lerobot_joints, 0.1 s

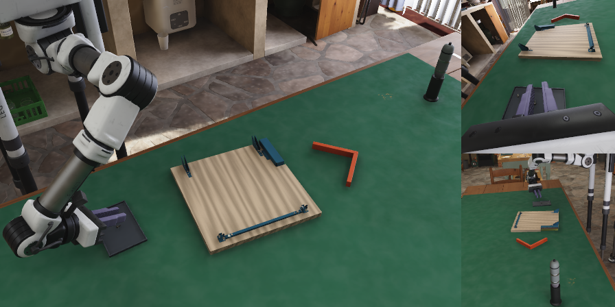R joints -9 104 127 107 76 112 171, 596 -63 70, -12 88 -47, 99 14 2, 17. Torso joints 609. Base. Camera 1307 -289 896, -58 46 -67, 62 78 0
{"j1.pos": -8.6, "j2.pos": 104.3, "j3.pos": 126.9, "j4.pos": 106.5, "j5.pos": 76.1, "j6.pos": 112.4, "j7.pos": 171.3, "grip.pos": 15, "t1.pos": 609.5, "forward.pos": 0.0, "left.pos": 0.0, "turn_left.pos": 0.0}

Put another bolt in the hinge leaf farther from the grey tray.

{"j1.pos": -6.2, "j2.pos": 100.7, "j3.pos": 128.1, "j4.pos": 104.9, "j5.pos": 76.6, "j6.pos": 111.7, "j7.pos": 169.6, "grip.pos": 15, "t1.pos": 609.5, "forward.pos": -0.1, "left.pos": 0.0, "turn_left.pos": 0.0}
